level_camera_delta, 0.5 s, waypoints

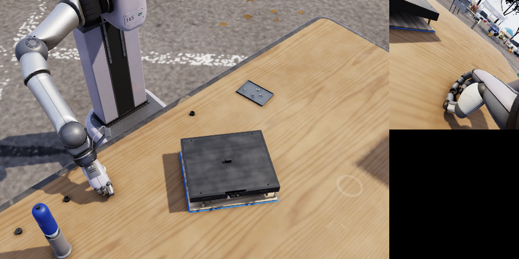R -236 1023 633, 19 97 14, 42 5 -91, 6, tips 15 25 91, 15 50 92, 6 36 57, -8 34 51. Base. Camera 1788, 1 77 64, 100 -1 0

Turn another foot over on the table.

R502502501514500467494t500502499i501498499m500500500r500500500
